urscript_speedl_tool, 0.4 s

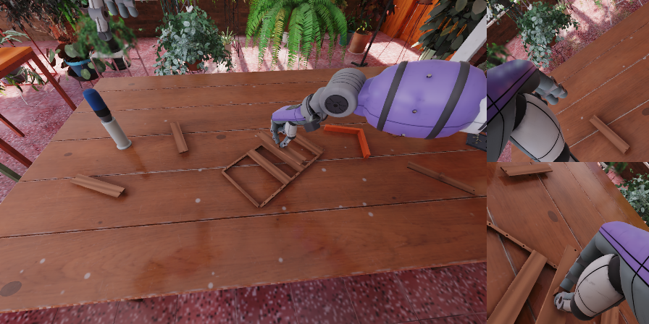R 108 391 404, 0 100 0, -67 0 74, 0, tips 16 38 124, 16 56 125, 7 45 63, -10 43 55. L -196 85 365, 0 100 0, 8 0 -100, 96, tips 15 12 123, 21 -106 124, 4 -106 125, -13 -107 122. Base. Head -5 50. Camera 482, 0 77 64, 100 0 0

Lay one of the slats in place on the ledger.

speedl(in_tool([0.000, -0.003, 0.021, 0.00, 0.00, 0.00]), a=5) # right
rq_move(255) # right
set_thumb([0.001, -0.007, 0.003]) # right
set_index([-0.001, 0.008, 0.004]) # right
set_middle([0.000, 0.000, 0.000]) # right
set_ring([0.000, 0.000, 0.000]) # right
speedl(in_tool([0.000, 0.000, 0.000, 0.00, 0.00, 0.00]), a=5) # left
rq_move(0) # left
set_thumb([0.000, 0.000, 0.000]) # left
set_index([0.000, 0.000, 0.000]) # left
set_middle([0.000, 0.000, 0.000]) # left
set_ring([0.000, 0.000, 0.000]) # left
set_base([0.000, 0.000, 0.000])
set_head([0.00, 0.00])
